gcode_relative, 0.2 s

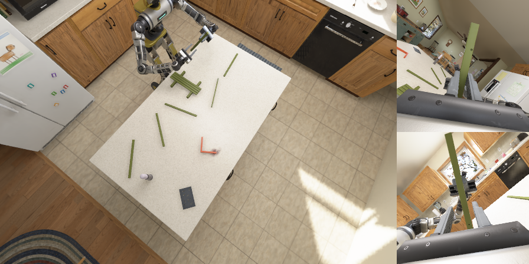R 467 -53 282, 9 98 15, 87 0 -50, 44. L 500 12 335, 13 -96 23, -87 0 50, 17. Base. Camera 1098 -901 1364, -15 26 -95, 80 59 4

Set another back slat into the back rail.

T1 G91 G1 X0.4 Y9.3 Z-0.1 A0.0 B0.0 C0.5 S33.6
T2 G91 G1 X0.0 Y0.0 Z0.0 A0.0 B0.0 C0.0 S0.0
